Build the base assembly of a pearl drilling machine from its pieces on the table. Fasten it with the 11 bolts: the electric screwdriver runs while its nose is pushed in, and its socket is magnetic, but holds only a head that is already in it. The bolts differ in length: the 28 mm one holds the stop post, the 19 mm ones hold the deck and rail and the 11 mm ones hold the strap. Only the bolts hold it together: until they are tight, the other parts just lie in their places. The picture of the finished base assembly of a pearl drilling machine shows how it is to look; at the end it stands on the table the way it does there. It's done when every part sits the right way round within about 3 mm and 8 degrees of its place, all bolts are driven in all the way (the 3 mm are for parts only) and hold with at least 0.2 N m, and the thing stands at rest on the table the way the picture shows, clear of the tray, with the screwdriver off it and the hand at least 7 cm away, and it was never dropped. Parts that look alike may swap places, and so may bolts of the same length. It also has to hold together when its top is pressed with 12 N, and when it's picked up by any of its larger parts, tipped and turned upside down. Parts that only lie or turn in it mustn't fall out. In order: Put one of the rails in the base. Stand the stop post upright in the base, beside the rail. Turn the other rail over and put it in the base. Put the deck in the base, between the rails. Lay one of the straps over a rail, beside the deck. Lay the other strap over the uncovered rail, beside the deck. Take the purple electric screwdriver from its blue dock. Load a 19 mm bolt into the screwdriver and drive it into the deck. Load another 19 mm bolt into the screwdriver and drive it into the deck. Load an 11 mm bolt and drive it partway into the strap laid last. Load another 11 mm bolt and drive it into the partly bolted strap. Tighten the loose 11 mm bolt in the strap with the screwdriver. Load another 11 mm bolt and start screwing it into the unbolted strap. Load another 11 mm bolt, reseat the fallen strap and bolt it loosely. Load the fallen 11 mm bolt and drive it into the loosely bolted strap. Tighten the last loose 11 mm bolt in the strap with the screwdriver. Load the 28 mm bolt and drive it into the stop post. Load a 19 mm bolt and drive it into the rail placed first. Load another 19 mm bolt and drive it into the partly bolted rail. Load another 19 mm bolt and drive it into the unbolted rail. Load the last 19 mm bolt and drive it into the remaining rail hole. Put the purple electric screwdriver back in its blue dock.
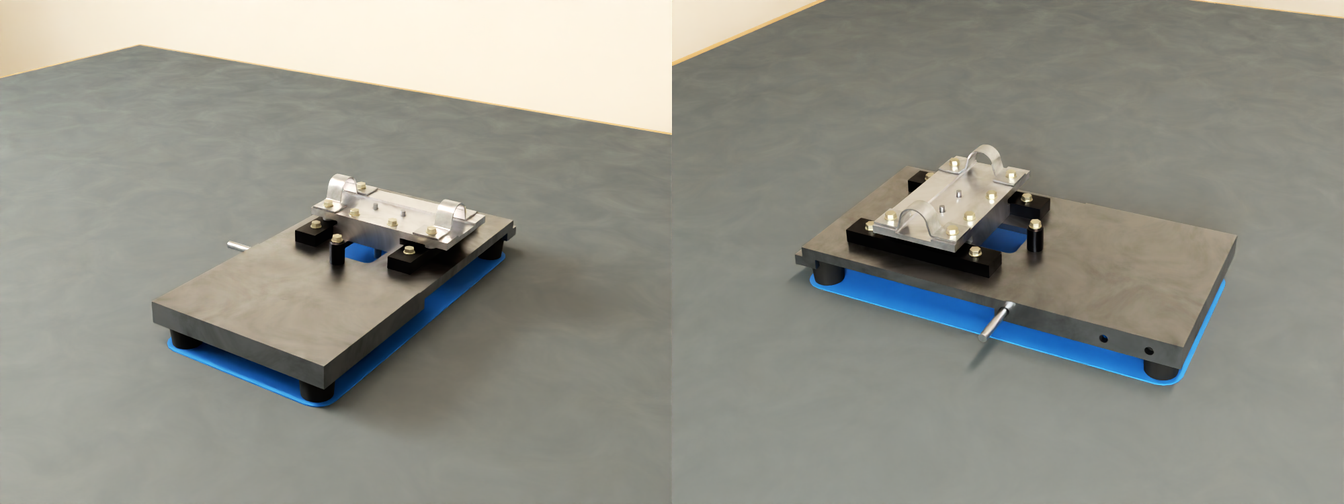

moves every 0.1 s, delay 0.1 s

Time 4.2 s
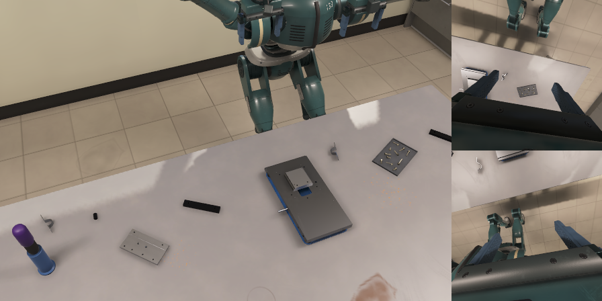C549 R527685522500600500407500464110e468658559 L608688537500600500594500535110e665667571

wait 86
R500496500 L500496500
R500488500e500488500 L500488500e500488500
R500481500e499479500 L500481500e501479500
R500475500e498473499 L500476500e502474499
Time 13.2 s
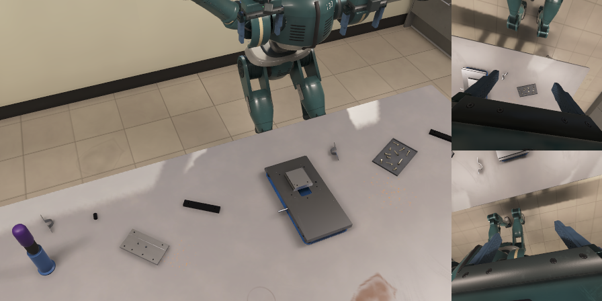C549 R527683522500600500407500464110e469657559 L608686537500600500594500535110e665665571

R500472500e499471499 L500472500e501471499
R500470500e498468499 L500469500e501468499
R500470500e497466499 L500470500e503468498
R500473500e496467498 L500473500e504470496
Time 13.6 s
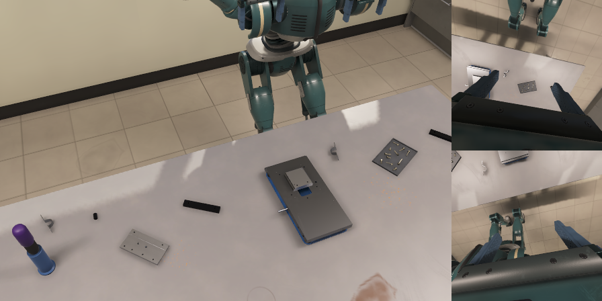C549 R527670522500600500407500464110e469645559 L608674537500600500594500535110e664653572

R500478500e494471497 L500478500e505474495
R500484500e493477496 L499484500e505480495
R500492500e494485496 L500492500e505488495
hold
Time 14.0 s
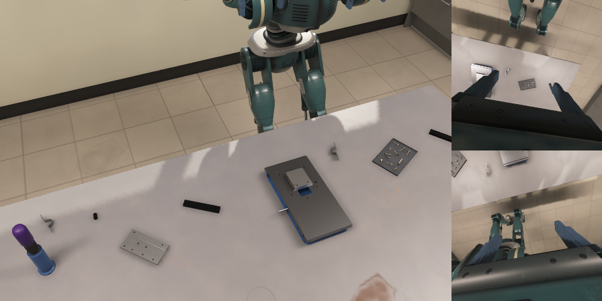C549 R527660522500600500407500464110e469635559 L608664537500600500594500535110e664643571

hold
hold
hold
hold
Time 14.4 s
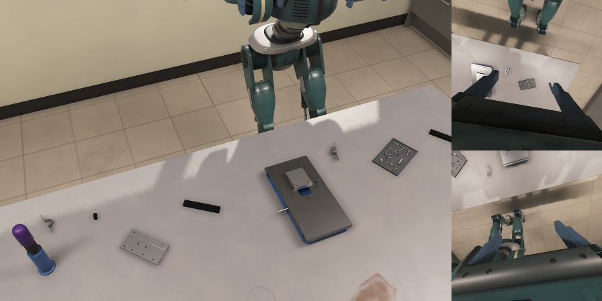C549 R527660522500600500407500464110e468633559 L608663537500600500594500535110e665642571

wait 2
B502497500
B505492500
L499500499 B508487500
B511483500
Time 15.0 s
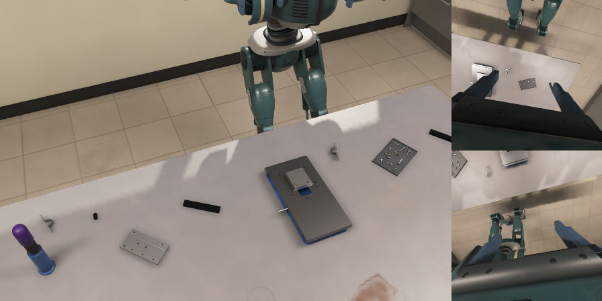C549 R526660521500600500407500464110e467633557 L607663536500600500594500535110e664642569

B514479500
B516475500
B518472500
B520469500
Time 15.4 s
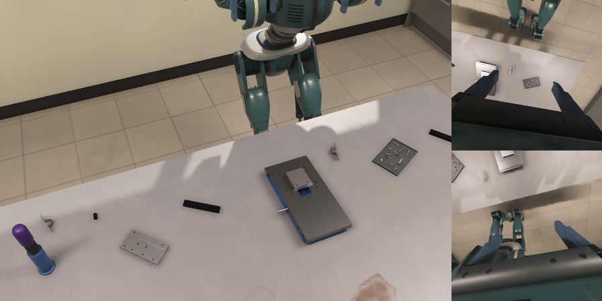C549 R520660512500600500407500464110e461633549 L601663527500600500594500535110e658642561

B522467500
B523465500
B523463500
B523463500
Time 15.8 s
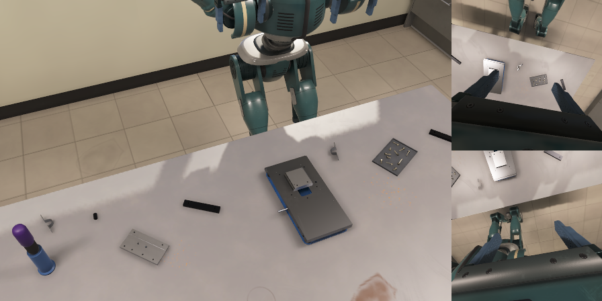C549 R509660498500600500407500464110e451633535 L591663513500600500594500535110e648642547

B524463500
B524463500
B523463500
B522465500
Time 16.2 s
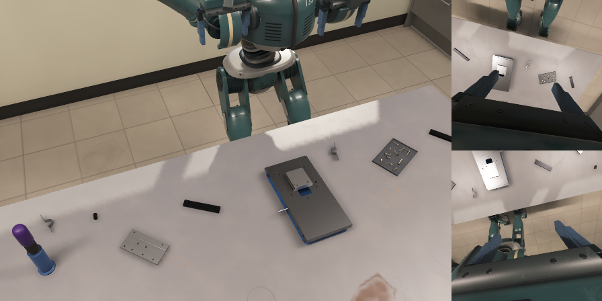C549 R498660483500600500407500464110e439633520 L579663498500600500594500535110e636642531

B521468500
B520471500
B517473499
B515476499
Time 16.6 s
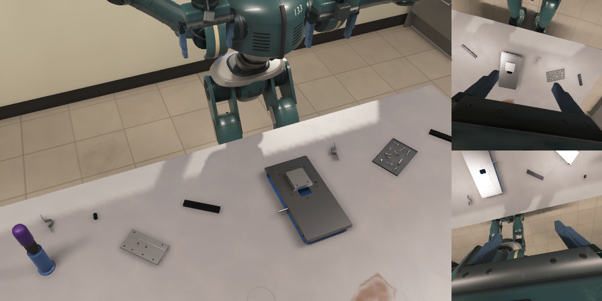C549 R488660469500600500407500464110e429633506 L569663484500600500594500535110e626642518

B513480500
B510485500
B507489500
B504494500
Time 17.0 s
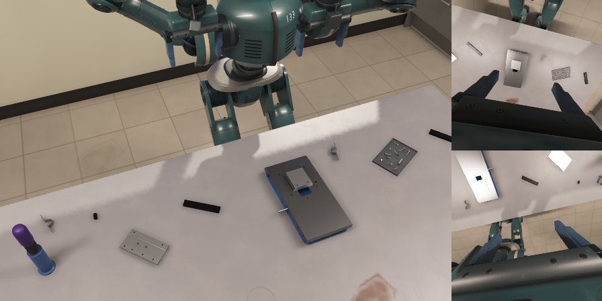C549 R481660460500600500407500464110e423633498 L562663475500600500594500535110e620642509

hold
hold
hold
hold
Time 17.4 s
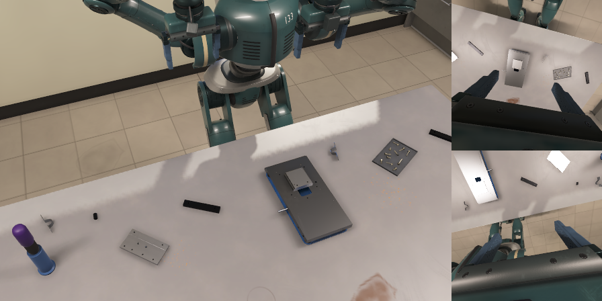C549 R480660459500600500407500464110e422633496 L561663474500600500594500535110e619642508

hold
hold
hold
hold
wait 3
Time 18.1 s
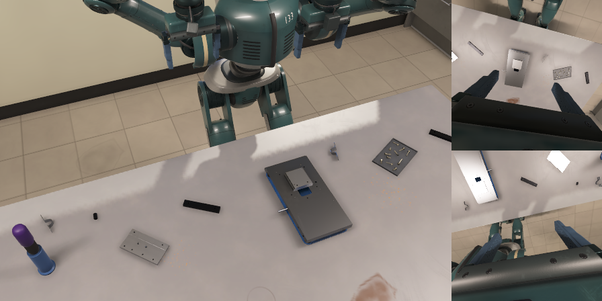C549 R480660459500600500407500464110e422633496 L561663474500600500594500535110e619642508

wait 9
R499500500500501500500
R498501499500503499500
R496502497500506498500
R493503495500509497500
R490505493500512496500e491507505
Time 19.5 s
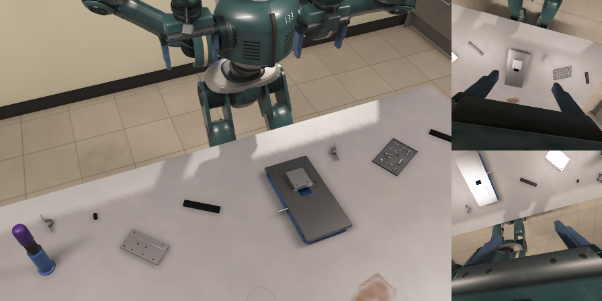C549 R479661458502600500404502470110e421634496 L561663474500600500594500535110e619642508

R488507491500516494500
R487508490501519493500e488512506
R486510489502521493500
R485513488503523492500e486517506
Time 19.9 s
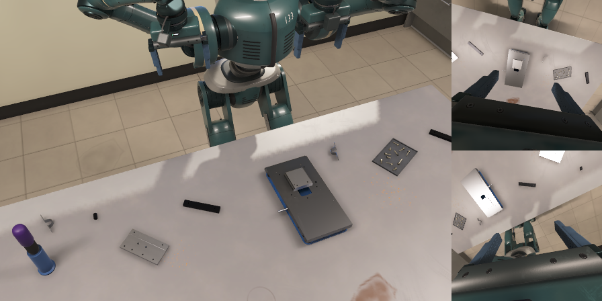C549 R474664454511599500401511495110e416639498 L561663474500600500594500535110e619642508

R484516487503525491500
R484518487504527490500e484523506
R486521486507528489500
R488525485509529489500e486528501
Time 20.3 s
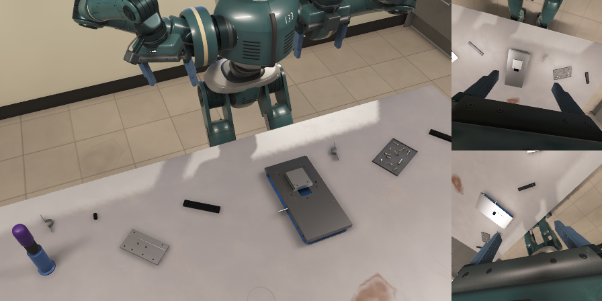C549 R467671449525597499409524534110e409648501 L561663474500600500594500535110e619642508

R492528484510529489500
R496530484511529489500e489531498
R501533485513528489500
R506535485515527489500e494533491
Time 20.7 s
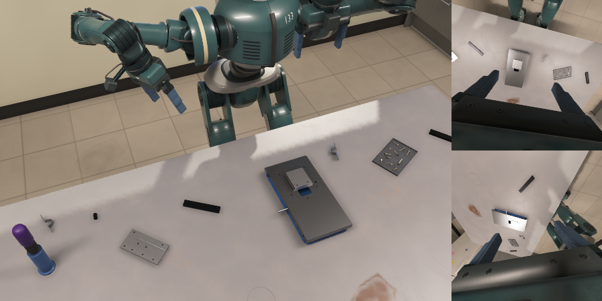C549 R464683442542591500438529573110e404661500 L561663474500600500594500535110e619642508

R513535486517525490500e497535487
R520535487518524491500e501533483
R525536488519522492500
R529534489518520495500
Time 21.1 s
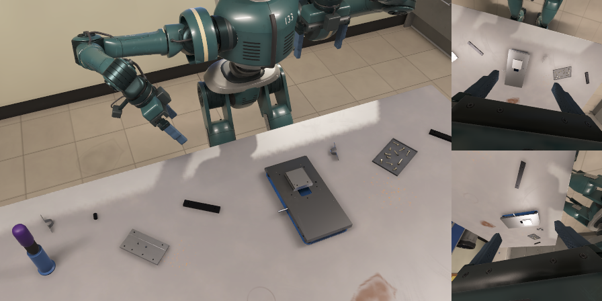C549 R471699436556583504474513596110e403675495 L561663474500600500594500535110e619643508

R529536491517517498500e509525478
R527537493515514502500e510517479 Le501499500
R522539494511510507500e512511479
R520541494510509512500e515512475
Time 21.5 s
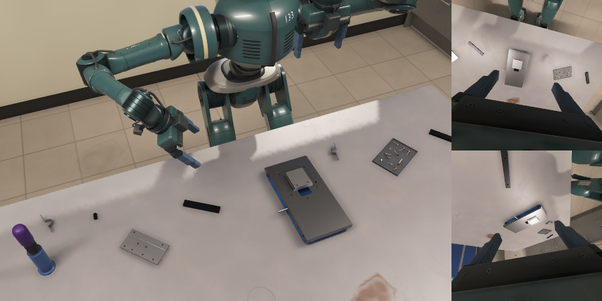C549 R482714432558581510495491599110e406686486 L561664474500600500594500535110e619642508

R517539494507507514500e515507476
R512537497504505514500e514505480
R510531496502504514500e514503481
R508529496500503514500e514500481
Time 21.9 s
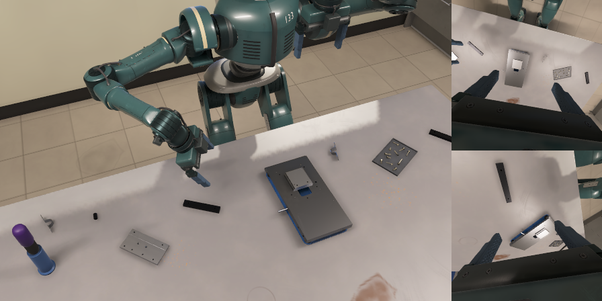C549 R489730430542590514508481598110e412690476 L561663474500600500594500535110e619642508

R507526496499503514500e514498483
R505521496498503513500e514497484
R503519496497502512500e513494486
R501517494496502512500
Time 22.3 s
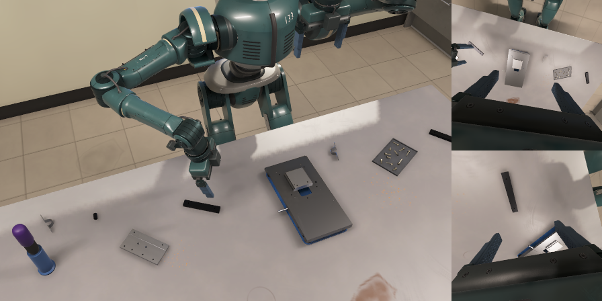C549 R492741428523597511516485598110e419689468 L561663474500600500594500535110e619642508

R501513494496502511500e512494488
R500511495496502509500
R499507494496502508500e509493492
R499506495497501507500
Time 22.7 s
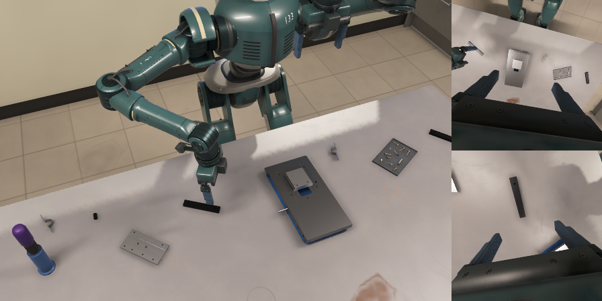C549 R492747425509600505521494598110e424688463 L561663474500600500594500535110e619642508

R499505496497501506500e506494495
R498505497498501504500 Le498503500
R499502498498500502500e502496498
R499500499
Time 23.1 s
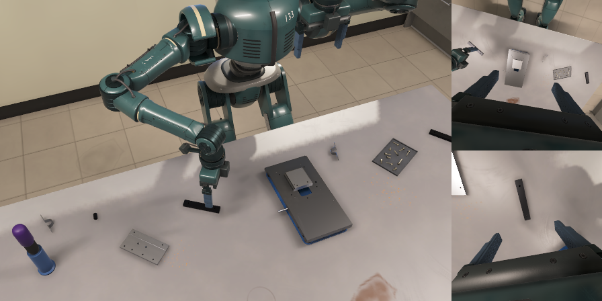C549 R492749424501600501523499597110e426686461 L561664474500600500594500535110e619642507

hold
hold
hold
hold
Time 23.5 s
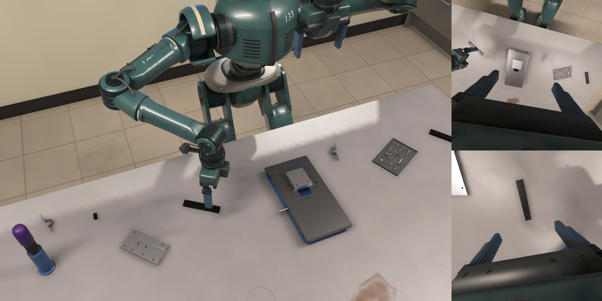C549 R491749423500600500522500597110e427685461 L561663474500600500594500535110e619642507

hold
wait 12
R500505500500500500460
R500513500500500500460
R500523500500500501460
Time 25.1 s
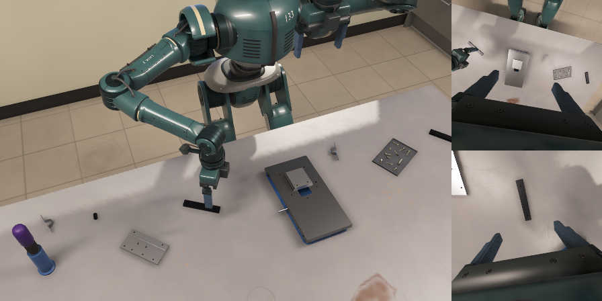C549 R492750423501600500522500597103e427685461 L561663474500600500594500535110e619641507

R501533500500500501460
R501536500500500500461
R500531500
R500523500
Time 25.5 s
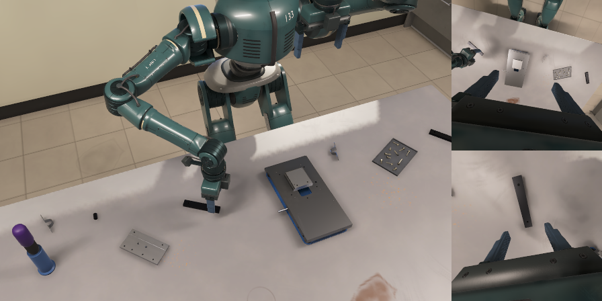C549 R492764423500600500522500597067e429689460 L561663474500600500594500535110e619642507

R500515500
R500509500
hold
hold
